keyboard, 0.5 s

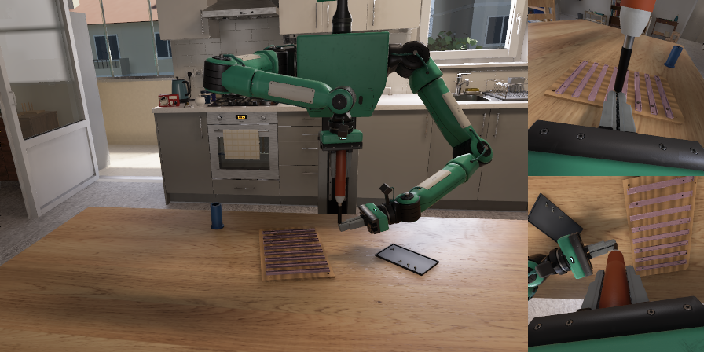R 206 355 1061, 0 100 0, -100 1 -4, 29. L 217 526 1061, -97 21 -13, -13 0 99, 2. Base. Camera 606, -1 32 95, 100 4 0

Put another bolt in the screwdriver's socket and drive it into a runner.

R> a1 f8 x29 L> a1 s1 j3 x2
